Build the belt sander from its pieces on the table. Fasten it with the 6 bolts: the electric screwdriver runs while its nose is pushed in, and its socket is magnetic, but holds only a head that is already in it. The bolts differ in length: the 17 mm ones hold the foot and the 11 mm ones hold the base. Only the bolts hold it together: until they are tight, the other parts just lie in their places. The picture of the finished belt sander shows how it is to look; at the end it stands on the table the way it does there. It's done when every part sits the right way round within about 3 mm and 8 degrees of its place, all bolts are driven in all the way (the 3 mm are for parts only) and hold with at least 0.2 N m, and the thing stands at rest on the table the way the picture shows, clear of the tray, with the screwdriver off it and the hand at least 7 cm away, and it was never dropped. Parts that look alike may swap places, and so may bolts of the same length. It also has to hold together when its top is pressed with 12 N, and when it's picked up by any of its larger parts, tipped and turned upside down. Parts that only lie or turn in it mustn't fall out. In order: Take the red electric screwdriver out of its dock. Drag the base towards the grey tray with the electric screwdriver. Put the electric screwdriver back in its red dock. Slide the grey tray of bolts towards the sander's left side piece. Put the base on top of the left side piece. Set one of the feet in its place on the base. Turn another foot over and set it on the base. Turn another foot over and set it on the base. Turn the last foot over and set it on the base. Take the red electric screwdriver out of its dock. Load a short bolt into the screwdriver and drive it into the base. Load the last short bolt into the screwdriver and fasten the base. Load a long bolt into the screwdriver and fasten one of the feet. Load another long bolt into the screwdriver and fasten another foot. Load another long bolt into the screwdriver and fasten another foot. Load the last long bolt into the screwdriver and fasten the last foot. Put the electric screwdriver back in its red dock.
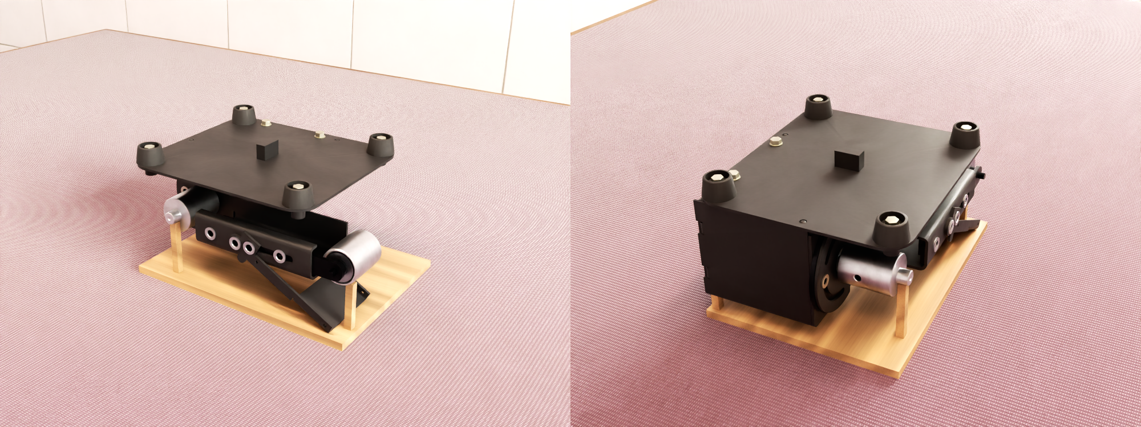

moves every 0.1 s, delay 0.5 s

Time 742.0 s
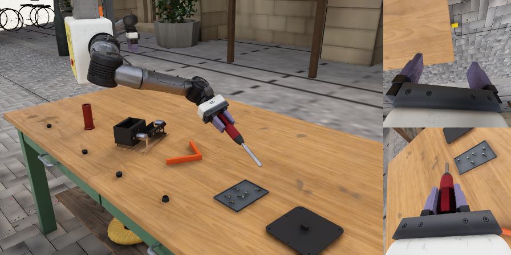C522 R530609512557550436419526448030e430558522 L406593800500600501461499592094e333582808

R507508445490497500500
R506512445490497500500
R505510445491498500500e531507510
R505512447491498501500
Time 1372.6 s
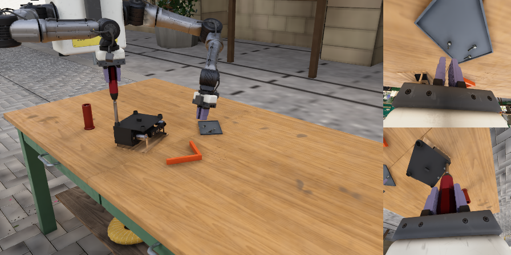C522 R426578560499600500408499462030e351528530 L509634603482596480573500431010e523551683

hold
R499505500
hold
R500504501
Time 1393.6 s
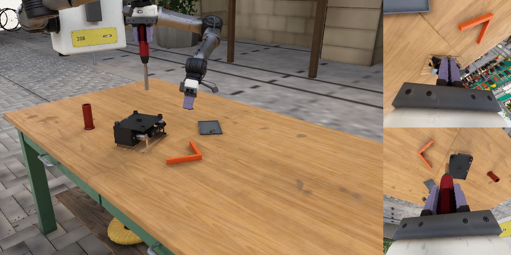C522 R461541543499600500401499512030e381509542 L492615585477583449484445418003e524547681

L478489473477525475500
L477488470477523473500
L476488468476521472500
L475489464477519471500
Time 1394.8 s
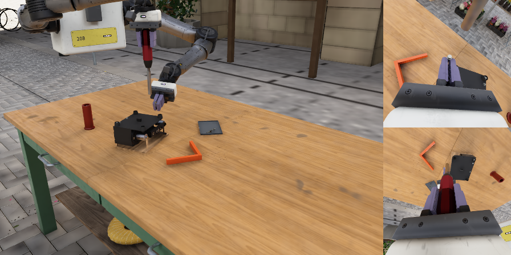C522 R462544543499600500401499513030e382510542 L465601548474544414404496527003e515559656

hold
hold
hold
hold
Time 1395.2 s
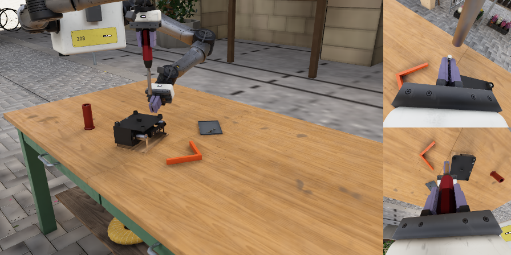C522 R462544543500600500401500513030e382510542 L464601544473542413404500529003e513559653

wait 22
R500500500
R501503499
R501507499
R501511499e500503499
R501512499
R501510499
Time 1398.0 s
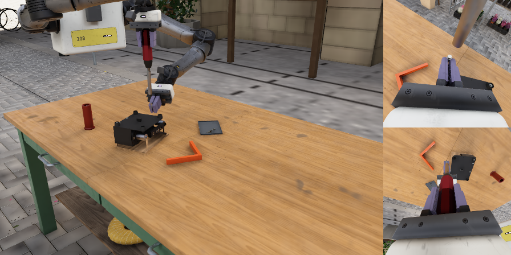C522 R462544543500600500401500513030e382510542 L464601544473542413404500529003e513559653

R501508499
R501504500
R501502500 L500499500
R501500500
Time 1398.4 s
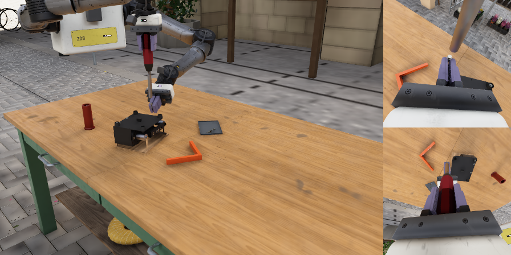C522 R462549543500600500401500513030e382512542 L464601544473542413404500529003e513559653

R500500500
R500500500
R500501500
hold
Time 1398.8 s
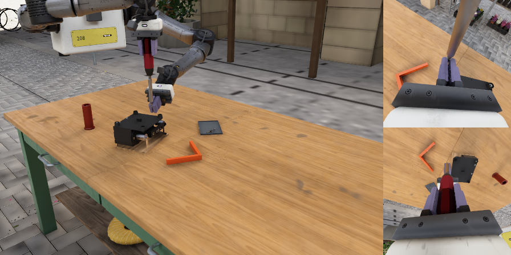C522 R463551543500600500401500513030e382513542 L464601544473542413404500529003e513559653

hold
hold
hold
hold
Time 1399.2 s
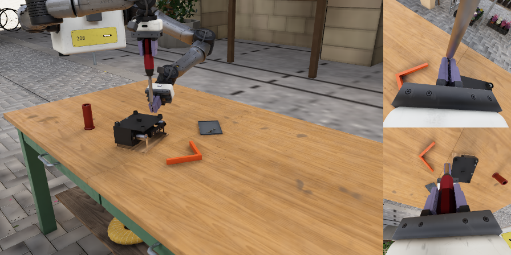C522 R463552543500600500401500513030e382514542 L464601544473542413404500529003e513559653

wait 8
R500499500
hold
hold
R499500500
hold
R500501500
hold
hold
R500500500
hold
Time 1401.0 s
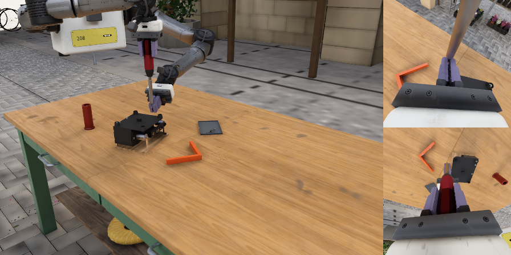C522 R462552543500600500401500513030e382514542 L464601544473542413404500529003e513559653

hold
R500500499 L500499499
hold
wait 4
R500500500
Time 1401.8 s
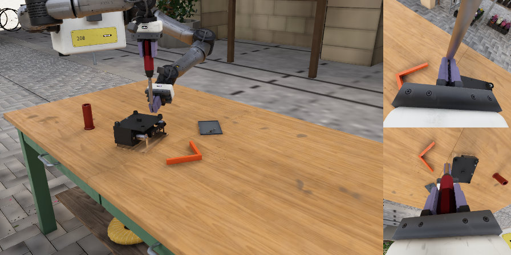C522 R462553543499600500401499513030e382514542 L463601544473542413404500529003e513559653

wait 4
R500500500500504500500
R500500500500510500500
R500500500500519500500
R500500500500527500500e500497501
R501499501501532500500
R501499501501534500500
R501498500501534500500
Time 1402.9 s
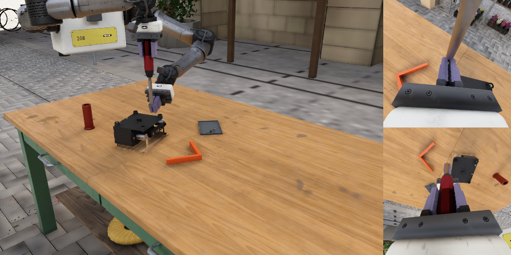C522 R462553543500600500401500517030e382514542 L463601544473542413404500529003e513559653

R501499500501534500500e499496500
R500499500500535500500
R500499500500534500500
R501499500501534500500
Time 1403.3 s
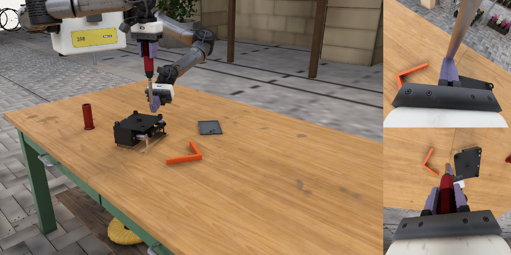C522 R462553543499600500415500553030e382513542 L463601544473542413404500529000e514559653

R501499499501534499500
R501499500500535499500e499495501
R500499499500535499500
R500499500500531499500
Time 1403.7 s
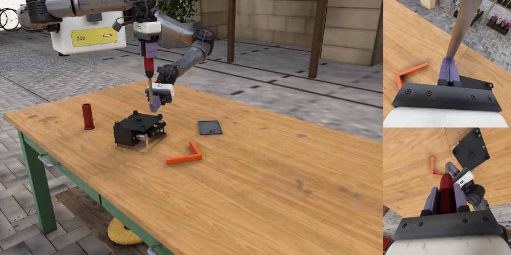C522 R463553543499600500451500587030e382512542 L463601544473542413404500529001e513559653

R501498499500526499500
R501499500500518500500
hold
R501500500500502499500
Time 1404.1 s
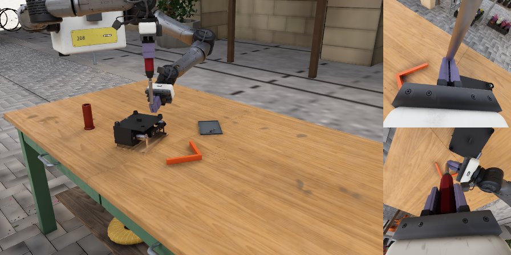C522 R463553543499600501497499600030e382511542 L464601544474542413404500529000e513559653

hold
hold
R500499500
hold
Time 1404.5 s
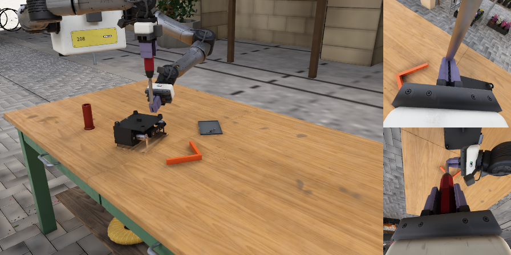C522 R463553543499600501530500595030e382511542 L464601544474542413404500529002e513559653

hold
hold
hold
hold
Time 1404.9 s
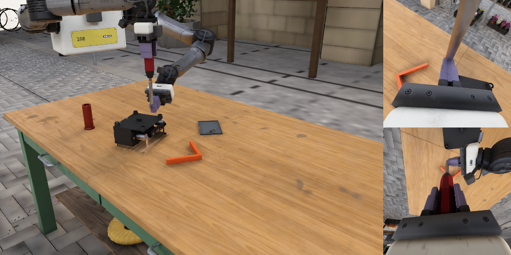C522 R463553543500600501530499595030e382511542 L464601544473542413404500529000e513559653

hold
hold
hold
L500500500500500500514
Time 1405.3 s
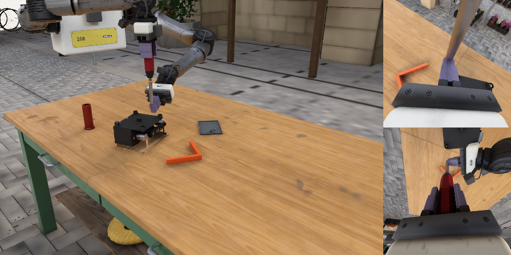C522 R463553543500600501530499595030e382511542 L463601544473542413404500529000e513559653

L500500500500500500508
hold
hold
hold
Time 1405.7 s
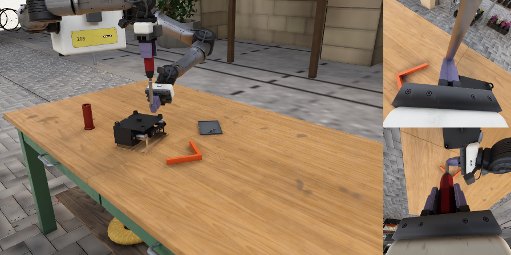C522 R463553543500600501530499595030e382511542 L464601544473542413404500529000e513559653

hold
hold
hold
hold
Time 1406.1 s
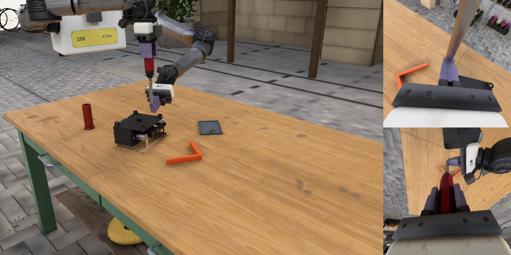C522 R463553543500600501530499595030e382511542 L463601544473542413404500529005e513559653

hold
hold
hold
hold
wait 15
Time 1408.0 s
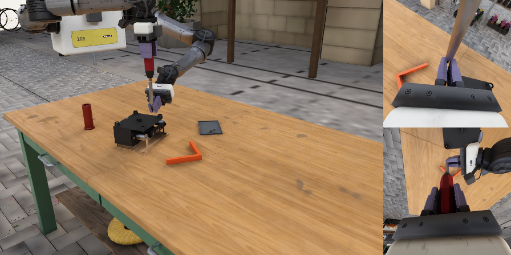C522 R463553543500600501530499595030e382511542 L463601544473542413404500529006e513559653

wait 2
R500498500
R500497500
R500494500
R500490500
R500487500
R500487500
R500488500
R500489499 L500500501
R500492499 L501500503
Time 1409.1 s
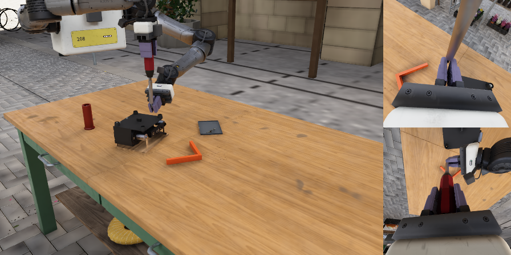C522 R463552543500600501530499595030e382510542 L463601544473542413404500529006e513559653

R500495499 L503501508
R499499501 L505502515
R496502503500498500500e496497498 L507503522501499501500
R491510506500495500500 L511504528505497504505
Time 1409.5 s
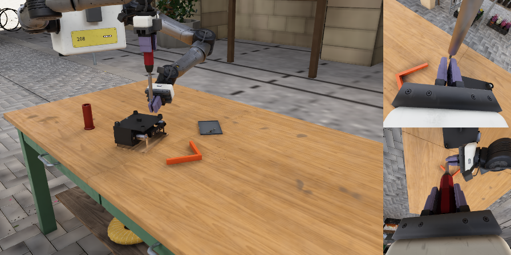C522 R463547543500600501530499595030e382508543 L463601544473542413404500529006e514559653

R485523509500490500500 L518508534512493511500
R481536511500486501500 L525511537518489516500
R481542511500485501500 L530513537523484520500
R485540508501487500500e487520491 L532514533526481522500e512468516
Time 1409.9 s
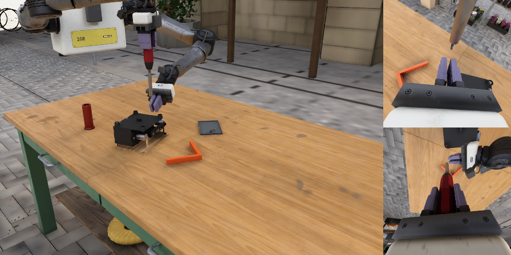C522 R463546543500600501530499595030e381507543 L465601549474542413404500529006e515559659

R492530505501492500500 L533514529528478522500
R497518501500496500500 L532513525527476520500
R500508501 L531512523527475518500
R500504499 L531513523527473517500
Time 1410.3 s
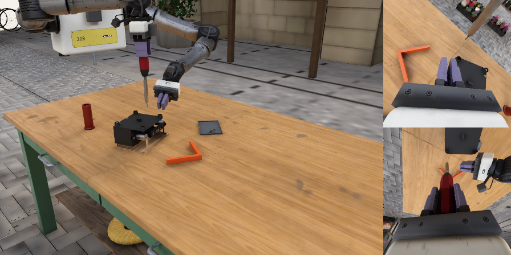C522 R456557547500600500515500599030e375514538 L472605563475553419403480516011e521551669

R500502499 L530514521526471515500
R500502499 L530515520525470512500
R499501500 L531515520525470510500
L532516521524469508500
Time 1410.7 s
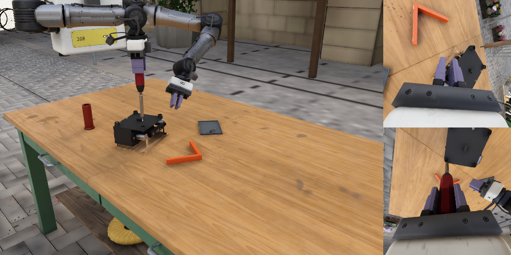C522 R453568549500600501504499600030e373519537 L485610575479574436416453473011e524540672

L532519522523467506500
L532524522523467503500
L531530520522468501500
L526532516519471499500
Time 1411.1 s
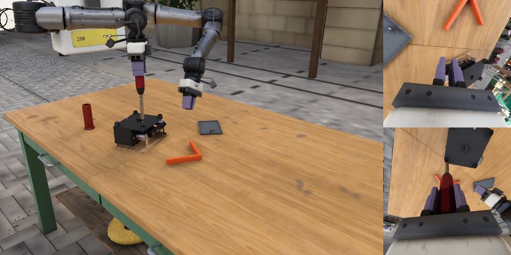C522 R453570549500600501504499600030e373519536 L496616583483588455442454432011e525538673

L518529511513478499500e495510484
L510520506508487499500
L505510503504494499500
hold
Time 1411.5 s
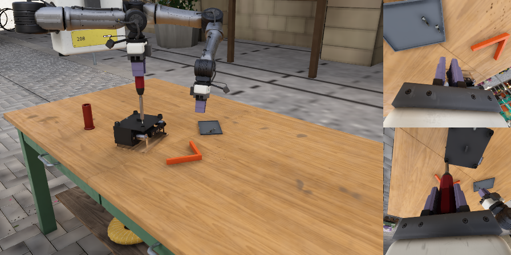C522 R453570549500600501504499600030e372519536 L510625593490598483491482402011e524540670

hold
hold
hold
hold
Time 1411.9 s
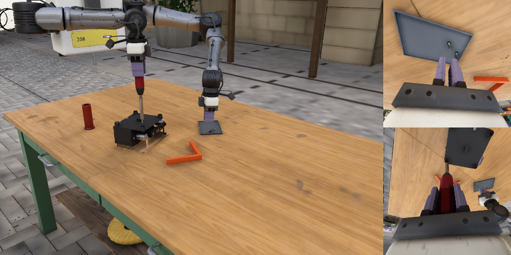C522 R453570549500600501504499600030e372520536 L517635597493600498518499402011e522543665

hold
hold
hold
hold
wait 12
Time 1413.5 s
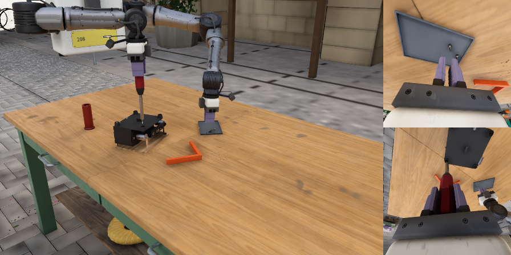C522 R453570549500600501504499600030e372520536 L517635598494600499519500402011e522543665

hold
hold
hold
hold
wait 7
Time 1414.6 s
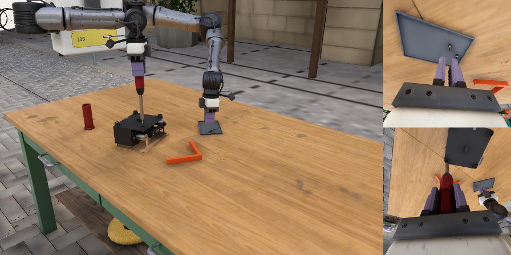C522 R453570549500600501504499600030e372520536 L517635598494600499519500402011e522543665

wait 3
R500500500
R501503499
R501505499
R500505499
R499503500
R500502500
R500501500
R500501500
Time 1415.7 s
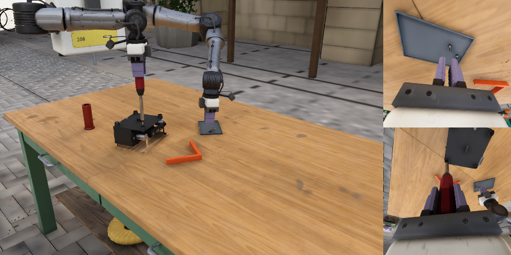C522 R453571549500600501504499600030e372520536 L517635598494600499519500402011e522543665

hold
R500500500
R500500500
hold
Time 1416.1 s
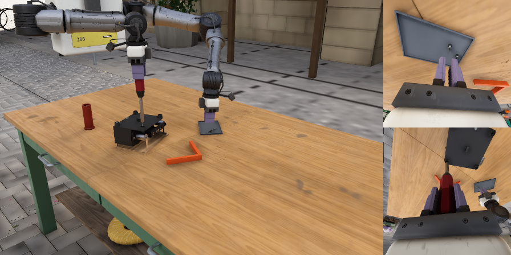C522 R453573549500600501504499600030e373521536 L517635598494600499519500402011e522543665

hold
R500499499
hold
hold
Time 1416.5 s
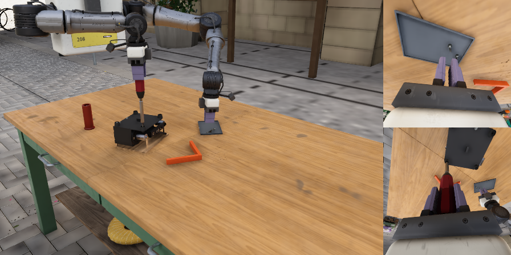C522 R453573549500600501504499600030e372521536 L517635598494600499519500402011e522543665

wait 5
R500500500
hold
R500500500
R501500500
hold
R500501500
R500502500
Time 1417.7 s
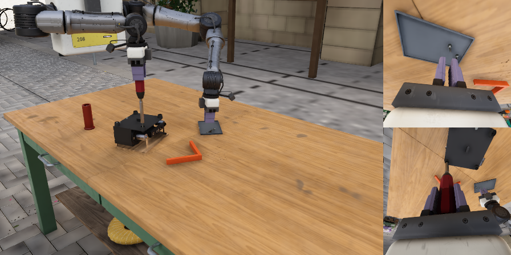C522 R453574549500600501504499600030e372522536 L517635598494600499519500402011e522543665

R500502500
R500502500
R500503500
R500504500
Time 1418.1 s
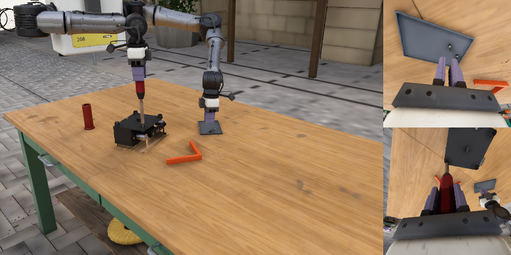C522 R453574549500600501504499600030e373522536 L517635598494600499519500402011e522543665

R500499500
hold
hold
hold
hold
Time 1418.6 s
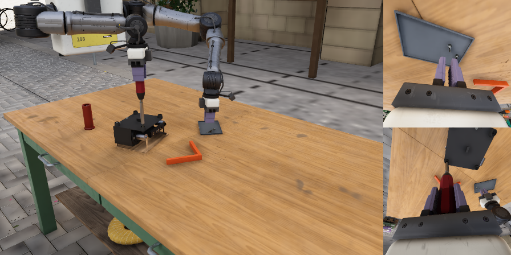C522 R453574549500600501504499600030e373522536 L517635598494600499519500402011e522543665

hold
hold
hold
hold
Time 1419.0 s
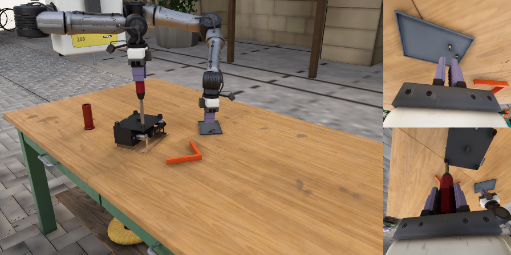C522 R453574549500600501504499600030e373522536 L517635598494600499519500402011e522543665

hold
hold
hold
hold
R499500500
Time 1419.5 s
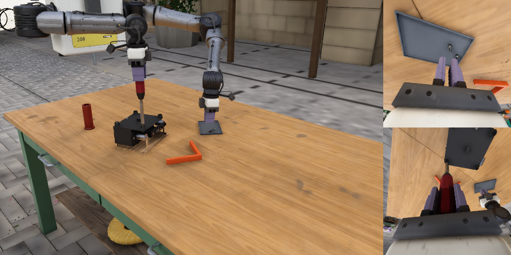C522 R453574549500600501504499600030e373522536 L517635598494600499519500402011e522543665

hold
hold
hold
hold
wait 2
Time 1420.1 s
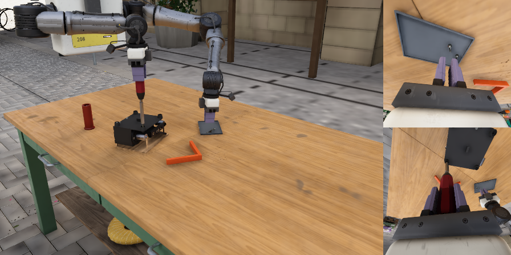C522 R453574549500600501504499600030e372522536 L517635598494600499519500402011e522543665

R500501500
hold
hold
R499502500
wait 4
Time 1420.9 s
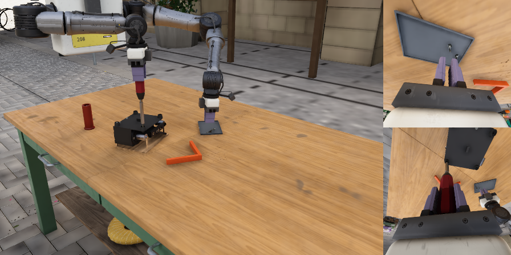C522 R453574549500600501504499600030e372522536 L517635598494600499519500402011e522543665

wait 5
R500501500
hold
R499500500
hold
R500500500
R500500501
hold
R499500501
R498500501
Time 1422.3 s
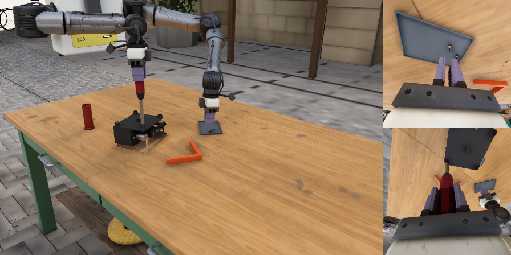C522 R453574549500600501504499600030e372522536 L517635598494600499519500402011e522543665

R498500500
hold
R499500499
R500500499
